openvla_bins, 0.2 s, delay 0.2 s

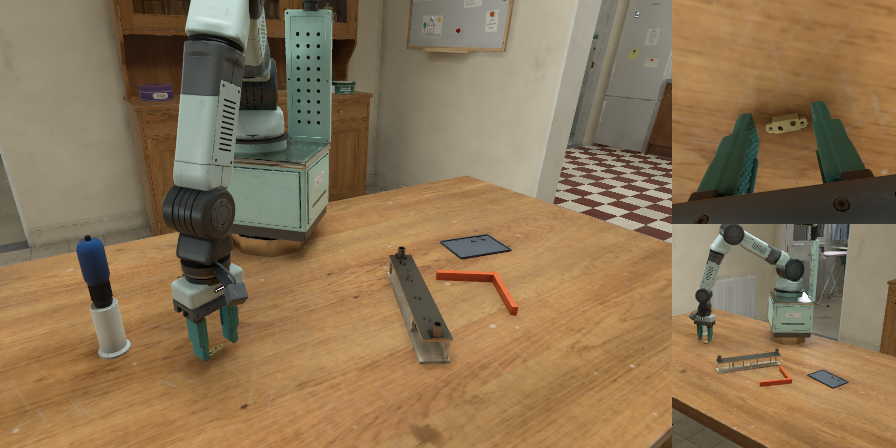R -191 186 662, -1 92 40, -62 30 -72, 44. Camera 472, 2 -92 -40

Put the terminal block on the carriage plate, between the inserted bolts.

128 132 129 128 128 128 121
